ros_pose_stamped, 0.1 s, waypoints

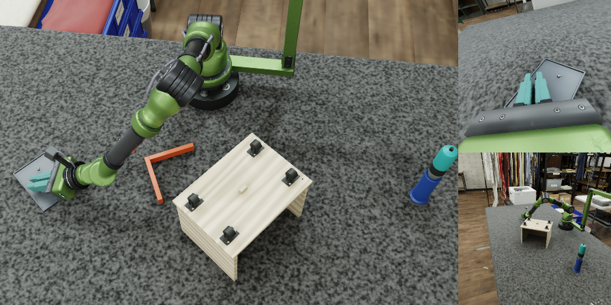R 381 -381 23, 3 -90 -44, -100 -3 0, 10. Camera 894 192 1108, -52 -8 -85, -13 99 -1
pose: {position: {x: 0.3806, y: -0.3806, z: 0.0230}, orientation: {x: 0.610, y: -0.590, z: 0.381, w: 0.367}}
gripper: {position: 0.0100}

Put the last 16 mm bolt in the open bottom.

pose: {position: {x: 0.3807, y: -0.3806, z: 0.0219}, orientation: {x: 0.610, y: -0.590, z: 0.381, w: 0.367}}
gripper: {position: 0.0000}
